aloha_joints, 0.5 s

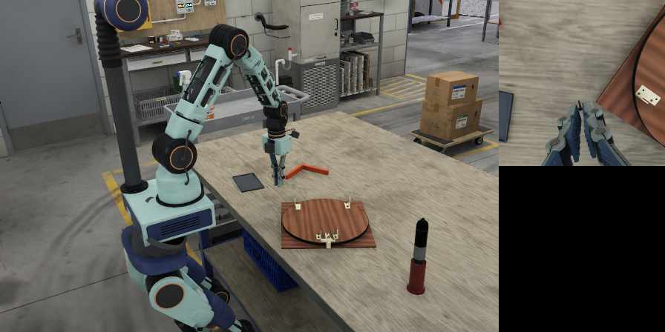R joints -5 31 15 116 -14 34 10, 446 127 844, 0 -1 -100, 32 -95 1, 6. Torso joints 330. Base. Camera -314 -1274 1635, 38 83 -41, 90 -44 -6
[-0.089, 0.548, 0.253, 2.022, -0.244, 0.599, 0.179, 0.05, 0.330, 0.000, 0.000, 0.000]

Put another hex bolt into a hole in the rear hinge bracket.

[-0.099, 0.557, 0.049, 2.000, -0.056, 0.581, 0.638, 0.05, 0.330, 0.000, 0.000, 0.000]
